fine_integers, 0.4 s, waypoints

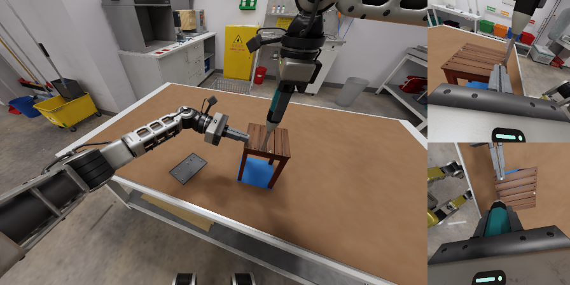R 427 -156 341, 0 0 -100, 96 -28 0, 34. L 464 -102 220, -29 -94 -18, -96 29 1, 2. Base. Head 0 44. Camera 122 0 530, 72 0 -70, 0 -100 0
42741,-15620,34067,-25081,-18905,-40,3418,46446,-10176,21965,10975,-14783,9103,175,0,0,0,-11,7696

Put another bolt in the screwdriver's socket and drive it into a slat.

42757,-15601,33710,-25046,-18899,-56,112,46395,-10447,21071,10999,-14770,9118,46,1,4,1,-14,7689
